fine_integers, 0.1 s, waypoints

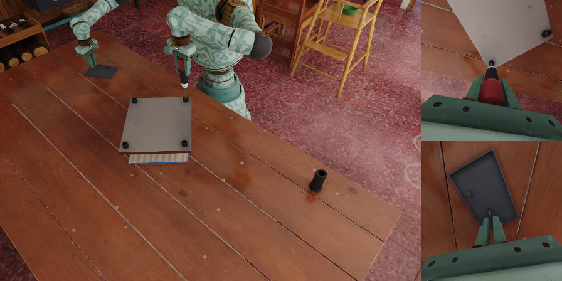R 617 -283 36, -1 0 -100, 87 49 -1, 8. L 404 315 254, 1 0 -100, 25 -97 0, 37. Base. Camera 896 1224 972, -38 -56 -74, -82 57 -1
61673,-28303,3559,-15843,-27083,66,806,40435,31505,25427,31127,3960,105,3722,0,0,0

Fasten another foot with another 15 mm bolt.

61673,-28264,3480,-15843,-27057,90,903,40485,31547,25077,31132,4078,126,0,-6,-19,-3
